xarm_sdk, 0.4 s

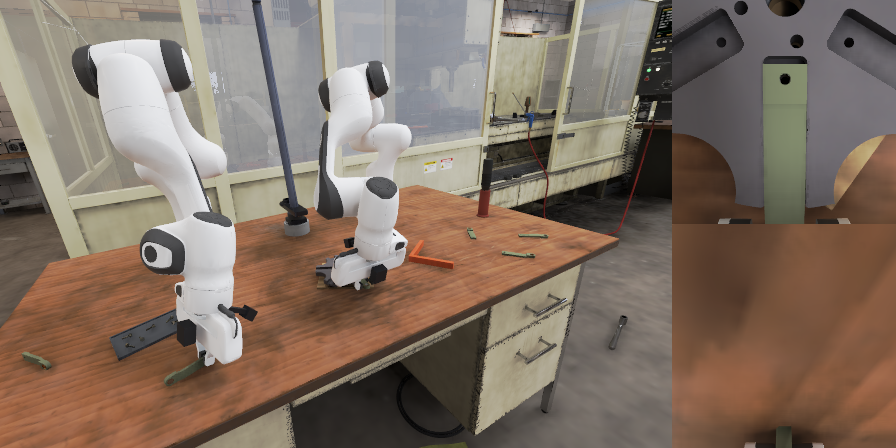R 560 -413 18, 9 -24 -97, 94 34 0, 7. L 521 -7 31, -26 -1 -97, -2 100 0, 30. Camera 1143 -393 473, -84 42 -35, 47 88 -6
right.set_servo_cartesian([560.1, -412.9, 17.9, 179.8, 15.0, 109.8])
right.set_gripper_position(73)
left.set_servo_cartesian([520.9, -7.2, 31.3, -179.8, -15.0, -178.7])
left.set_gripper_position(322)

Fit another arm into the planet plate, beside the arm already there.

right.set_servo_cartesian([557.1, -398.7, 51.5, 178.0, 14.9, 111.3])
right.set_gripper_position(1)
left.set_servo_cartesian([521.2, -5.4, 70.1, -175.2, -14.4, -183.8])
left.set_gripper_position(364)
